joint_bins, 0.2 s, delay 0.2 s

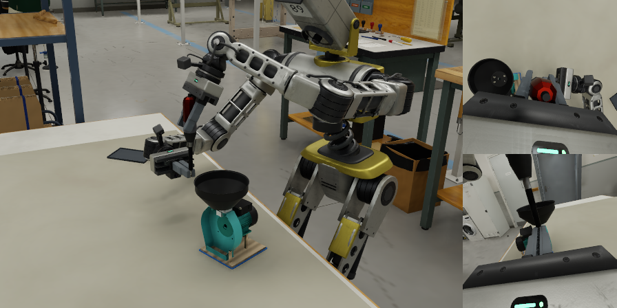R joints 34 20 -22 76 115 -65 103, 538 -48 175, 17 98 3, 99 -17 0, 3. L joints 97 5 -71 75 68 -93 50, 549 -42 310, 47 -12 -87, -26 -96 -1, 30. Torso joints 353. Base. Camera 1278 920 724, -62 -68 -38, -74 67 1

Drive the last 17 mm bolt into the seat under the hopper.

128 128 128 128 128 128 128 22 128 128 128 128 128 128 128 0 128 128 128 128
